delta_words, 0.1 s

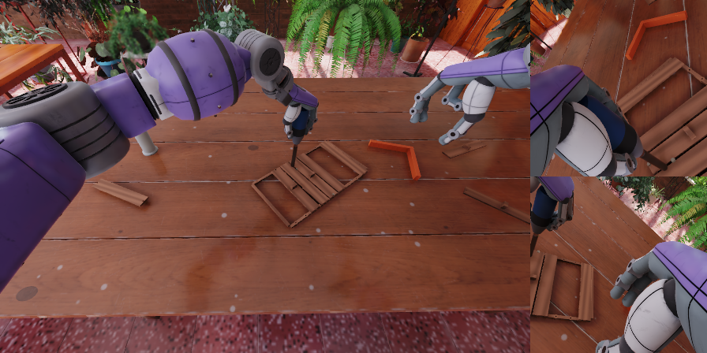R 296 225 305, 0 100 0, -22 0 98, 48, tips 15 15 124, 24 78 125, 6 78 125, -10 40 66. L 83 337 433, -2 100 2, -86 0 -51, 27, tips 15 -26 124, 21 -69 125, 4 -67 124, -12 -64 122. Base. Head -1 50. Camera 478, 0 77 64, 100 0 0

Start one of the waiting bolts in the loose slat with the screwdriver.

R right 0 close 1t500500500i500500500r500500500 L down 3 near 1 tipaway 0 close 14t503471490i498520494m501507498r500500500 B500500500 E499500
